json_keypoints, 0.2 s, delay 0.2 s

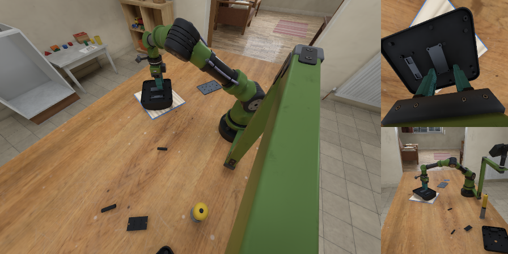R 477 -27 90, 1 -1 -100, 50 -86 1, 44. Camera 16 436 537, 29 -51 -81, -87 -49 0
{"arm": {"points": [475.6, -25.1, 210.5, 460.7, 1.0, 90.0, 492.6, -54.0, 90.9]}}

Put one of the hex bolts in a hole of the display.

{"arm": {"points": [437.3, -69.9, 214.9, 431.9, -46.4, 94.7, 443.6, -95.0, 95.0]}}
